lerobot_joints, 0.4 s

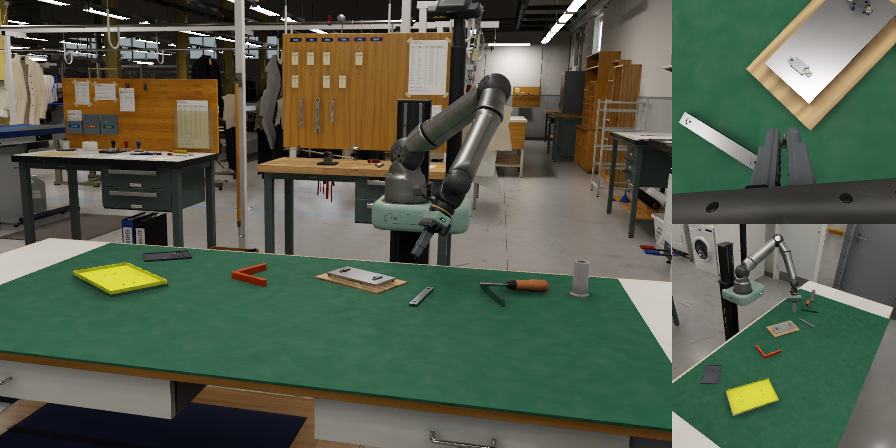R joints -68 51 -51 121 14 17 -91, 494 97 98, 33 -44 -84, -91 -38 -17, 6. Torso joints 535. Base. Camera 2296 301 532, -95 -23 -20, -24 97 1
{"j1.pos": -68.5, "j2.pos": 51.5, "j3.pos": -50.7, "j4.pos": 121.3, "j5.pos": 13.8, "j6.pos": 17.4, "j7.pos": -90.6, "grip.pos": 5, "t1.pos": 535.0, "forward.pos": 0.0, "left.pos": 0.0, "turn_left.pos": 0.0}

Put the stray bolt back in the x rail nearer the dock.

{"j1.pos": -43.0, "j2.pos": 37.8, "j3.pos": -34.7, "j4.pos": 121.4, "j5.pos": 19.8, "j6.pos": 17.0, "j7.pos": -106.9, "grip.pos": 0, "t1.pos": 535.3, "forward.pos": 0.0, "left.pos": 0.0, "turn_left.pos": 0.0}
